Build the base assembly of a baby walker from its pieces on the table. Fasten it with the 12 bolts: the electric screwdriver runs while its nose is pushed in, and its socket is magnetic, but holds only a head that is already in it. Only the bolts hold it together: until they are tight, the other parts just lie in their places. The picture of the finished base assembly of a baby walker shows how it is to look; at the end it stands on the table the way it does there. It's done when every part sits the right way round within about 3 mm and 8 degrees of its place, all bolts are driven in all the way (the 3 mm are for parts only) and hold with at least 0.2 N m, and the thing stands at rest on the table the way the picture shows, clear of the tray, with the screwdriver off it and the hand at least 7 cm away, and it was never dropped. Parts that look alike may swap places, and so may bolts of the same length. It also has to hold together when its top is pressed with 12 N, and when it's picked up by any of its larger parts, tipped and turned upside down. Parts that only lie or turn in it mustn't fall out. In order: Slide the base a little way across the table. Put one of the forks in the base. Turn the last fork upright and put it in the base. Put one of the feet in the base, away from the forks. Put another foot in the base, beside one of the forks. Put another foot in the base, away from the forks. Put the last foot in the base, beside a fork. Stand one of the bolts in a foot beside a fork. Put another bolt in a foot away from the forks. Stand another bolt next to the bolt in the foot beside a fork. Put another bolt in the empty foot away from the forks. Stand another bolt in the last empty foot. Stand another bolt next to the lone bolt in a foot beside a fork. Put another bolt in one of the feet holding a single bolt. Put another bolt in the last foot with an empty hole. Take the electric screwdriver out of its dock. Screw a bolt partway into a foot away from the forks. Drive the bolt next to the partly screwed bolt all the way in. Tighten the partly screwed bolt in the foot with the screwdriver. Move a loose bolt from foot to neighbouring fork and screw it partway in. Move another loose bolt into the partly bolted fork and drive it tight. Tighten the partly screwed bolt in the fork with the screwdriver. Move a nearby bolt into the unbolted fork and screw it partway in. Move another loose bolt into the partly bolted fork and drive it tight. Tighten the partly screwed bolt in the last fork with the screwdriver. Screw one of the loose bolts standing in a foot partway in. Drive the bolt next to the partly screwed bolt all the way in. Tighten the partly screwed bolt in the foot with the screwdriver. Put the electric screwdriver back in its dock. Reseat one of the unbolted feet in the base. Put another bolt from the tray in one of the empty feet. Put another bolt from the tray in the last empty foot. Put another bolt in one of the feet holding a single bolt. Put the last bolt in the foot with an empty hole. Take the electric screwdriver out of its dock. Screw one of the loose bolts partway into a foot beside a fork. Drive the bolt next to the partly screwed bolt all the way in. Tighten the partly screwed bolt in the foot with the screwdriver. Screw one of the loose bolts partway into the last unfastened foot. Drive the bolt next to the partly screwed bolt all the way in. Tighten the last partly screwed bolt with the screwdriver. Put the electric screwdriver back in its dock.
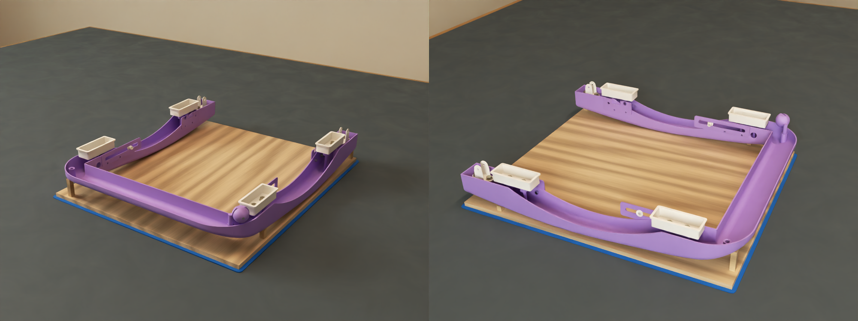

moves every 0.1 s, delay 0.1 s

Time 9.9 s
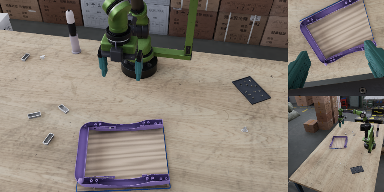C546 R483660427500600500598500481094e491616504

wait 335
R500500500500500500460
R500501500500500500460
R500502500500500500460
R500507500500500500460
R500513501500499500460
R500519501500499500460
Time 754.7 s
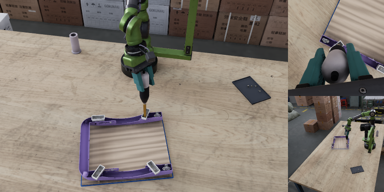C546 R502690446522595477428500430037e494610533

R501500501500485500500
R501500501500485500500
R500500501500485500500
R500500501500486500500
R500500501500487500500
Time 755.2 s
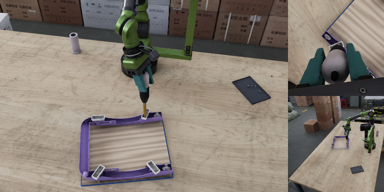C546 R502690446528595484451500413037e494610529

R500499500500491500500
hold
R500499500
hold
hold
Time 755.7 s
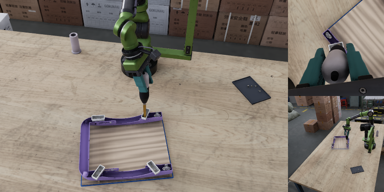C546 R502691447529595487460500408037e493610527

hold
hold
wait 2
R500500500
hold
hold
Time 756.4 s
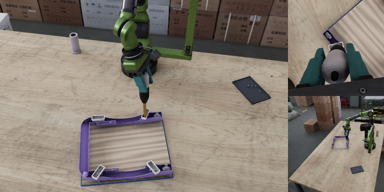C546 R502691447529595487460500408037e493610527

hold
hold
hold
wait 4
R500497500
R500493500
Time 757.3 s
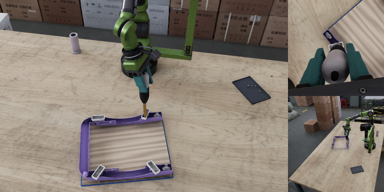C546 R502691447529595487460500408037e493610527

R500486500
R501481500500501500500
R504484501500504500500
R508489501500507500500
R512494503500511500500
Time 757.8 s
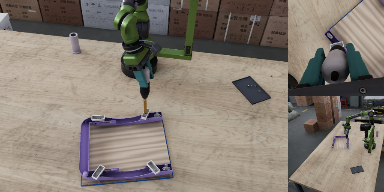C546 R503684447529595487457500410037e494610529

R515498504500514500500
R517499505500515500500
R517499505500516501500
R515499504500515501500
R513500503500512500500
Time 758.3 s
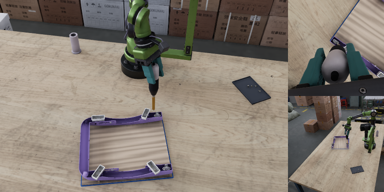C546 R511683449524595480436500423037e495610536

R509503502500508500500
R505506502500505500500
R502505501
R500503500
R500502500
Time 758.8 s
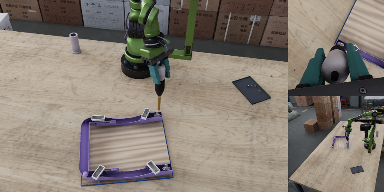C546 R515685450521595476426499433037e496610538

hold
hold
hold
Re504500501
hold
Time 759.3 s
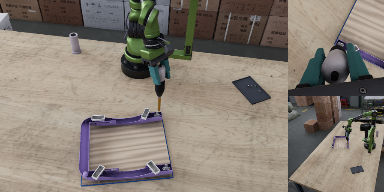C546 R515686450521595477426500433037e496610537

hold
hold
hold
hold
hold
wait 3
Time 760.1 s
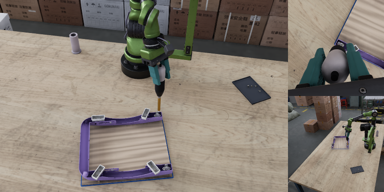C546 R515686450521595477426500433037e497610538

hold
hold
hold
hold
hold
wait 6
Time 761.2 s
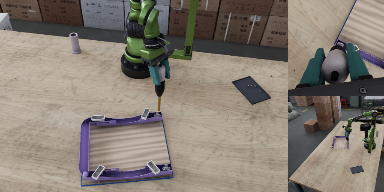C546 R515686450521595477426500433037e497610538

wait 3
R500500500
R501502499
R502505498
R502508498
R501507499
R500505500
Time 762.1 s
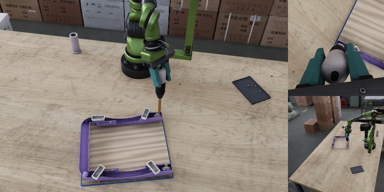C546 R516689449521595477426500433037e497610536

hold
R500500500
hold
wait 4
R500499501499500500500
hold
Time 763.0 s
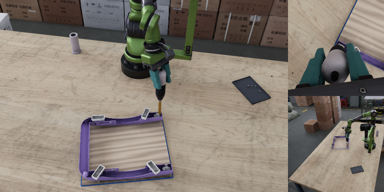C546 R516690449521595477426500433037e496610535

hold
hold
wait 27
R500500500
R500501500
R500501501
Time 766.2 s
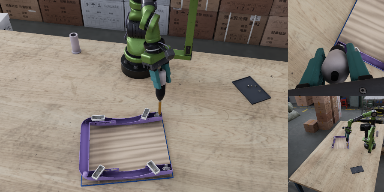C546 R516691449521595476426499433037e497610536

hold
R500500500
hold
hold
hold
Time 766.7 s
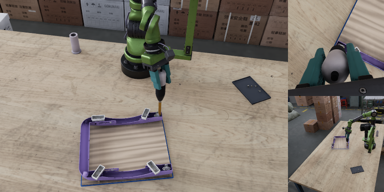C546 R516691449521595476426499433037e496610536

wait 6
R499500501
hold
R500500500
R500500500
hold
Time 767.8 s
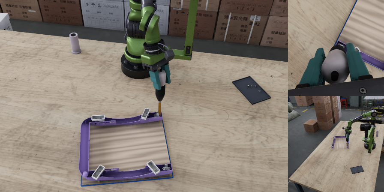C546 R516692449521595476426499433037e496610536

R500500501
hold
hold
hold
hold
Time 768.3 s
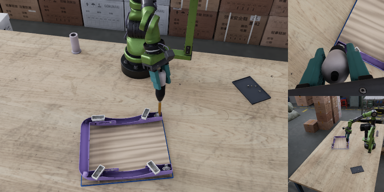C546 R516692450521595476426499433037e497610536

hold
hold
R500500500
R500500499
R500500498
R500500497
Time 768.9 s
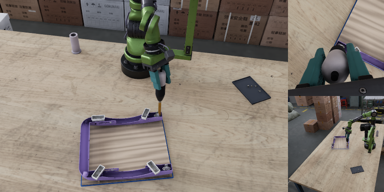C546 R516692449521595476426499433037e496610536

R500500497
R500500498
hold
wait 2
R500500501
hold
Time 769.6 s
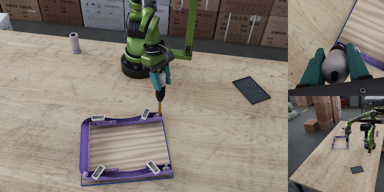C546 R516692449521595477426500433037e496610534

R500500501
hold
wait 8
R500502500
R500503500
R500504500
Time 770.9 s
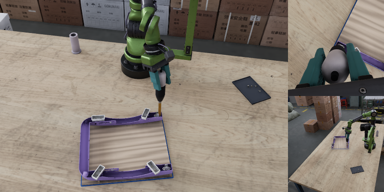C546 R516692449521595476426499433037e496610535

R500504500
R500505501
R500506501
hold
R500505500
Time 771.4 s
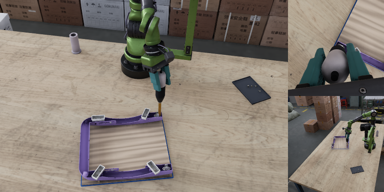C546 R516693449521595476426499433037e496610535

hold
hold
hold
hold
hold
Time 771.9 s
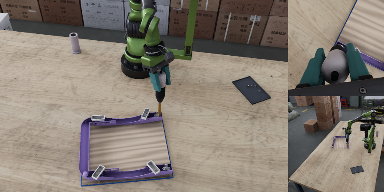C546 R516693449521595476426499433037e496610535

hold
hold
hold
hold
hold
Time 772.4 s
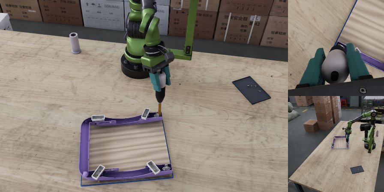C546 R516693449521595476426499433037e496610535

hold
hold
hold
hold
hold
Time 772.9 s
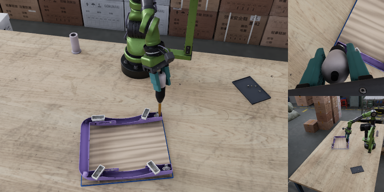C546 R516693449521595476426499433037e496610535

hold
hold
hold
hold
hold
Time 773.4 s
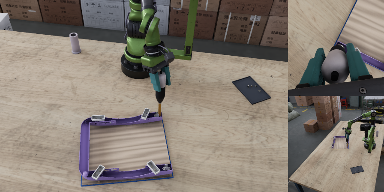C546 R516693449521595476426499433037e496610535

hold
hold
hold
hold
hold
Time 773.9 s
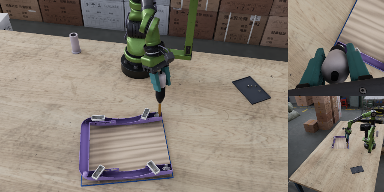C546 R516693449521595476426499433037e496610535

hold
hold
hold
hold
hold
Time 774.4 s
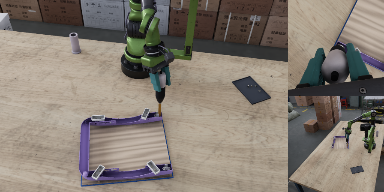C546 R516693449521595476426499433036e496610535

hold
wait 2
R500502500
R500500500
R499494500
R499487501
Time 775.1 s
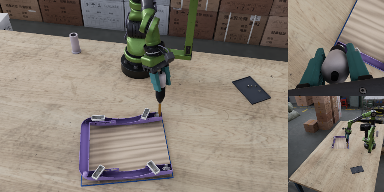C546 R516693449521595476426499433036e496610535

R497482500
R495482499
R491488500
R489495500
R491501500
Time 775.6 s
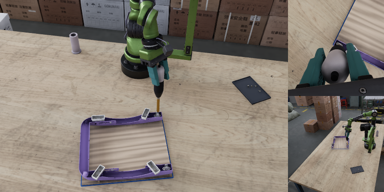C546 R514686449521595476426499433036e497610538

R494503500501501500500
R497502500
R499500500500500500500
hold
hold
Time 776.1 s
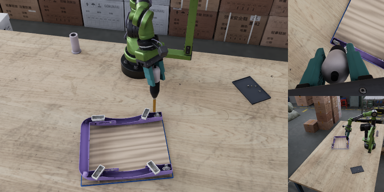C546 R511687449521595476426500433036e496610537

hold
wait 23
R501501499
R502503498
R502505499
R501506499
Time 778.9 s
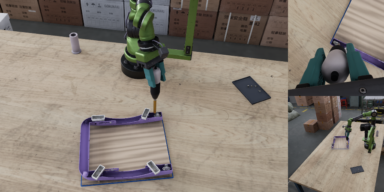C546 R511688449521595476426499433036e496610536

R500504499
R500501500
hold
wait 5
R500500500
R500501500
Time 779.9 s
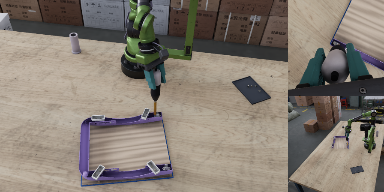C546 R511690448521595476426499433036e496610535

R500502500
R500502500
R500502500
R500501500
R500501500
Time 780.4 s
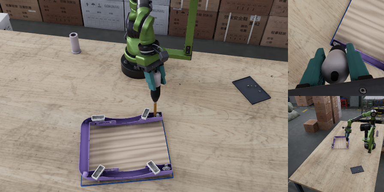C546 R511691448521595476426499433036e496610535

R500503501
R500504501
R500504500
R500504500
R500505500
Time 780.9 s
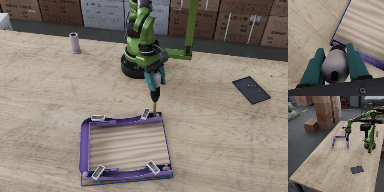C546 R511692448520595476426499433036e496610535

R501506500
R500506500
R500505500
hold
R500505500
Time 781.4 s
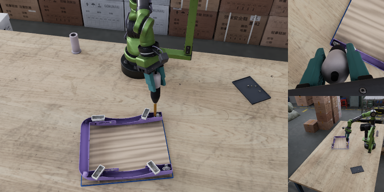C546 R511693448521595477426500433036e496610534

hold
hold
hold
hold
hold
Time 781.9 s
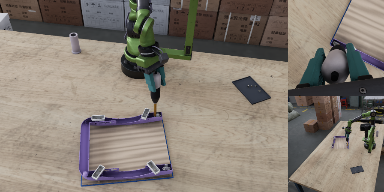C546 R511693449521595477426500433036e496610534

hold
hold
hold
hold
hold
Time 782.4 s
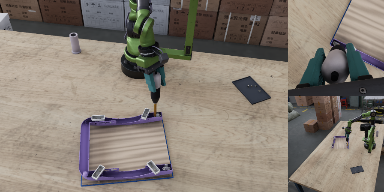C546 R511693449521595477426500433036e496610534

hold
hold
hold
hold
hold
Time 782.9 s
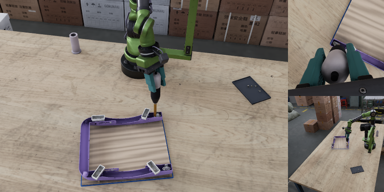C546 R512693448521595477426500433036e496610534

hold
hold
hold
hold
hold
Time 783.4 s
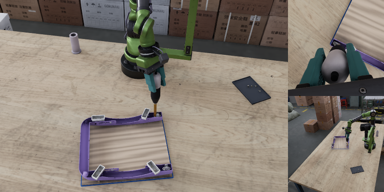C546 R512693448521595477426500433036e496610534

hold
hold
hold
hold
hold
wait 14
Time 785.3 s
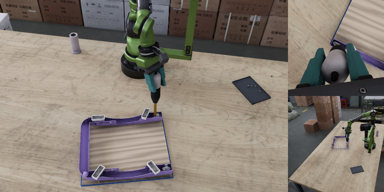C546 R512693448521595477426500433036e496610534

hold
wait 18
R500502500
R500500500
R500495500
R499485499
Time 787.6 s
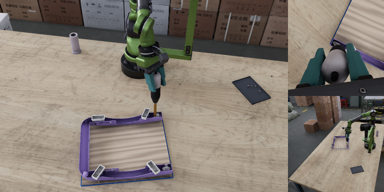C546 R512693449521595477426500433036e496610534

R499476496
R499470489
R499474481500501500500
R499482471500502500500
R500490463500502500500
